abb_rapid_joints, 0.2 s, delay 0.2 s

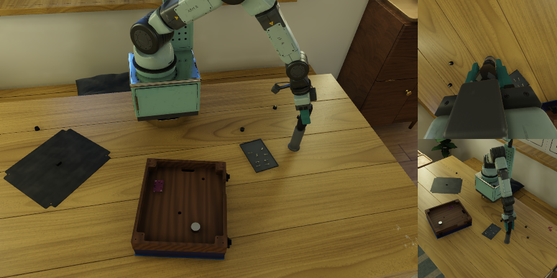R joints -53 45 11 100 -15 15 5, 280 483 169, 14 35 -93, 93 -37 0, 38. Camera 1063 -76 973, -66 17 -73, 20 98 5
MoveAbsJ [-52.6,44.7,10.5,99.8,-15.2,14.9,4.6], vmax, fine, tool0;
g_MoveTo 38.1;

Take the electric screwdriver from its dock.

MoveAbsJ [-51.8,42.8,11.5,99.8,-14.9,16.8,4.2], vmax, fine, tool0;
g_MoveTo 28.1;
